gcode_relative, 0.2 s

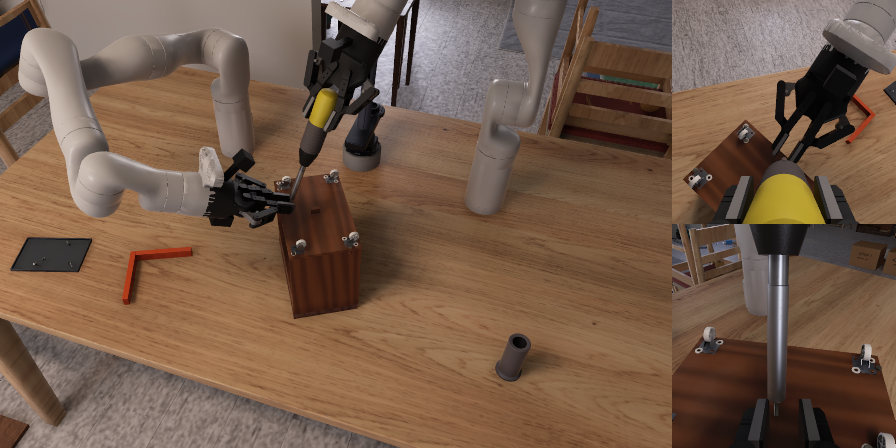R 455 -30 241, -58 69 -43, 77 64 0, 18. L 398 37 419, 48 -34 -81, -32 -93 20, 37. Camera 1150 309 967, -67 -22 -71, -32 95 1

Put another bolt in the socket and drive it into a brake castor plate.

T1 G91 G1 X-0.5 Y-0.1 Z0.6 A-0.3 B0.3 C0.0 S17.0
T2 G91 G1 X0.0 Y0.0 Z0.0 A0.0 B0.0 C0.0 S25.4
